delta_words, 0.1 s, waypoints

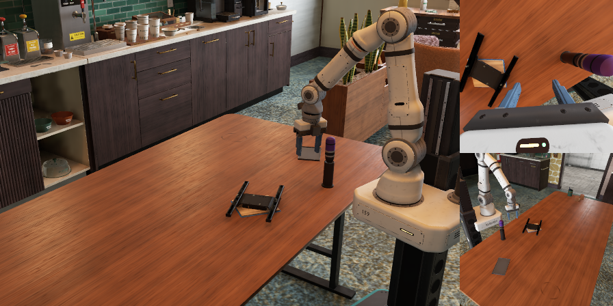R 285 747 1800, -3 100 5, 92 1 39, 66. Base. Camera 930, 0 39 92, 100 0 0

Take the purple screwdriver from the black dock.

R right 11 up 7 away 11 tipaway 8 cw 18 tipleft 2 B500500500
